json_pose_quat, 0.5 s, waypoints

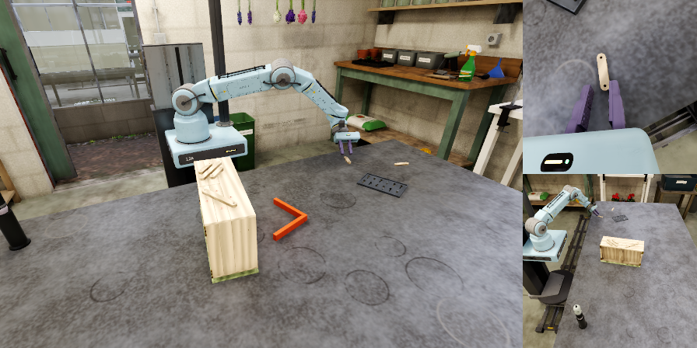R 409 566 27, 72 -29 -64, -37 -93 0, 24. Base. Camera 1272 -188 521, -81 34 -48, 40 91 -2
{"arm": {"position": [0.409, 0.566, 0.027], "rotation": [0.082, 0.889, -0.169, 0.418], "gripper": 0.024}, "base": [0.000, 0.000, 0.000]}

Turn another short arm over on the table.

{"arm": {"position": [0.417, 0.563, 0.014], "rotation": [0.082, 0.885, -0.168, 0.427]}}
